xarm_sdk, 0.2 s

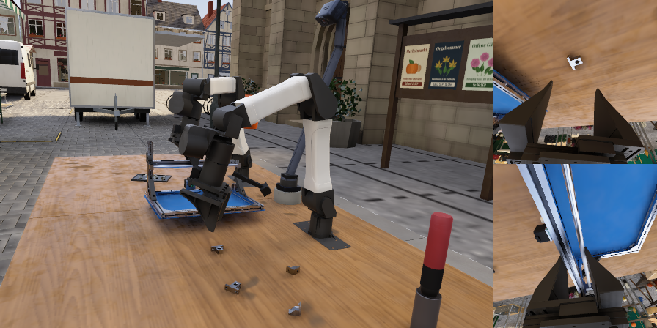R 345 -29 145, 22 8 -97, -3 100 8, 34. L 382 320 80, 24 -13 -96, 52 85 2, 75. Camera 655 1112 408, -39 -90 -21, -92 39 5
right.set_servo_cartesian([344.9, -29.3, 145.4, 175.4, 12.8, -179.5])
right.set_gripper_position(388)
left.set_servo_cartesian([382.4, 320.1, 80.2, 178.9, 15.6, 148.2])
left.set_gripper_position(850)

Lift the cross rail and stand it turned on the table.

right.set_servo_cartesian([338.4, -27.5, 146.0, 174.9, 12.5, -185.8])
right.set_gripper_position(273)
left.set_servo_cartesian([382.3, 320.0, 80.2, 178.9, 15.6, 148.2])
